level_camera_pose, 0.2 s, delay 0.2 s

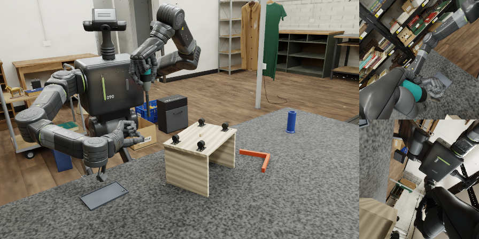R -143 395 899, 86 15 49, -48 -8 87, 0, tips 18 41 105, 19 51 107, 7 43 69, -10 41 61, -22 40 55. L -126 200 909, 1 100 -3, 88 0 47, 28, tips 15 -20 124, 24 -63 125, 6 -63 125, -11 -43 56, -22 -42 51. Base. Camera 600, -2 35 94, 100 4 0
R464599475586515549452492587000t500500500i500500500m500500500r500500500l500500500 L469550477501600497588500547028t500500500i500500500m500500500r500500500l500500500 B500500500

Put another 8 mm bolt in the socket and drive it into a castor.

R464609473587519546450529582001t500495501i499507501m500501505r500498504l501498504 L483548488501600497591500542013t500475493i498512496m500510496
